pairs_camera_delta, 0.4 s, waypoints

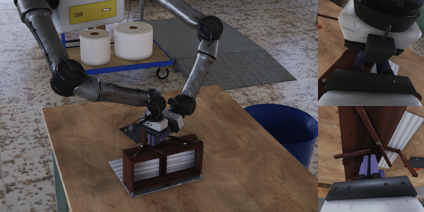R -19 135 1892, -1 88 47, -78 -30 55, 4. L -3 106 1899, -60 64 -49, -78 -30 55, 32. Base. Camera 1174, 2 -89 -46

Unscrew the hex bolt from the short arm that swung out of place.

R: position x=-9 y=+18 z=+12 rotation rx=+0.0 ry=-13.7 rz=-6.8 grip=-4 | L: position x=-5 y=-1 z=+2 rotation rx=+0.6 ry=-14.2 rz=-7.0 grip=-32 | base forward=+0 left=+0 turn_left=+0.0
